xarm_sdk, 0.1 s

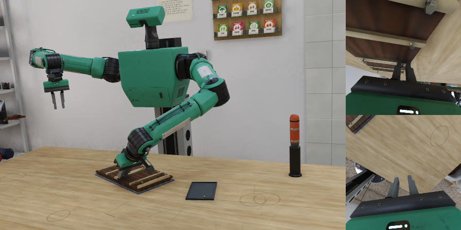R 482 -293 272, -1 0 -100, 70 -71 -1, 24. L 655 144 36, -25 -61 -76, 91 -41 3, 13. Base. Camera 1797 937 528, -88 -43 -19, -42 90 -8
right.set_servo_cartesian([481.5, -292.7, 271.9, -179.6, 0.1, 44.6])
right.set_gripper_position(189)
left.set_servo_cartesian([654.9, 143.9, 36.2, 177.9, 40.9, 64.5])
left.set_gripper_position(101)
base.move(0.0, 0.0, 0.0)

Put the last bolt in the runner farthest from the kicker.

right.set_servo_cartesian([481.3, -292.7, 272.0, -179.6, 0.1, 44.6])
left.set_servo_cartesian([656.0, 146.5, 45.2, 177.8, 40.8, 64.4])
